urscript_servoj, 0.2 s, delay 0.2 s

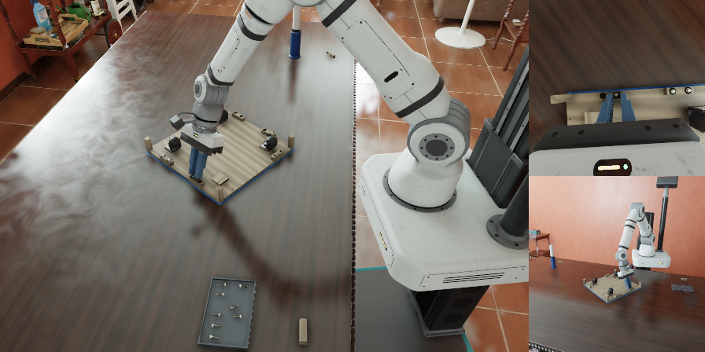R joints 27 42 106 42 33 -107, 583 -179 36, 26 28 -92, 68 -73 -3, 13. Torso joints 455. Base. Camera 486 645 776, -7 -73 -68, -99 10 0
servoj([0.4779, 0.7344, 1.8508, 0.7413, 0.5773, -1.8598])
rq_move(225)
set_torso([0.455])
set_base([0.000, 0.000, 0.0000])

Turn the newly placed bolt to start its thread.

servoj([0.4343, 0.7201, 1.8285, 0.5364, 0.5665, -1.6352])
rq_move(218)
set_base([0.000, 0.000, 0.0002])
